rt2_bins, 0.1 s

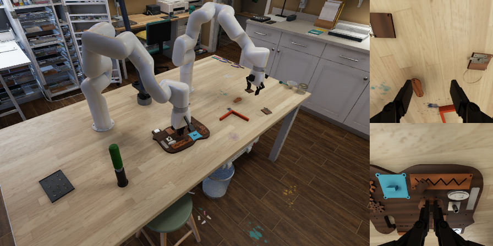R 449 -61 67, -1 1 -100, -12 -99 0, 7. L 475 570 99, 0 -1 -100, 98 -19 0, 70. Camera 1099 -630 826, -57 53 -63, 66 75 2

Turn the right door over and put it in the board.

0 128 128 127 128 128 128 255 116 142 129 128 128 127 54
